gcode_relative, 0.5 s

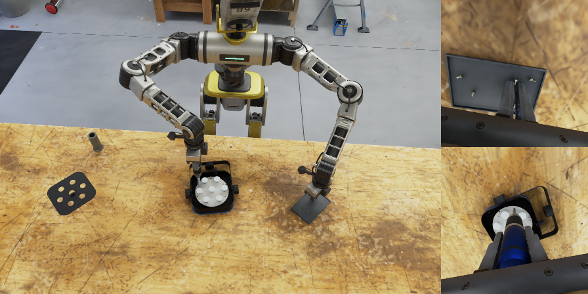R 482 -119 208, 0 0 -100, -100 0 0, 34. L 494 363 17, 3 2 -100, -69 72 0, 5. Base. Camera 1158 27 1245, -59 -5 -81, -8 100 0

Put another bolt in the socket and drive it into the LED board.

T1 G91 G1 X0.1 Y-0.1 Z-5.7 A0.0 B0.0 C0.0 S23.9
T2 G91 G1 X-2.9 Y-2.7 Z-1.0 A0.0 B0.0 C0.0 S7.7
